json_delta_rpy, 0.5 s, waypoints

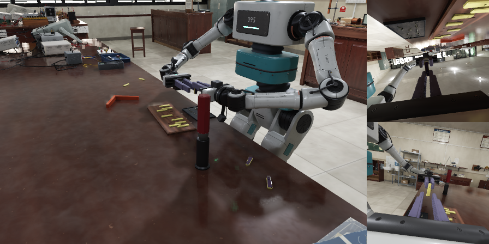R 421 -34 122, 1 100 -4, 100 -1 0, 27. L 423 11 152, 1 -100 -3, 100 1 0, 10. Base. Camera 1022 988 489, -44 -80 -40, -88 48 0

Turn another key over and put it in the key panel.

{"right": {"position": {"x": -1.6, "y": 1.7, "z": 0.7}, "rotation": {"roll": 2.0, "pitch": -0.1, "yaw": 0.4}}, "left": {"position": {"x": -2.9, "y": -2.0, "z": 1.6}, "rotation": {"roll": -2.3, "pitch": 0.1, "yaw": -0.7}, "grip": 0.00}}
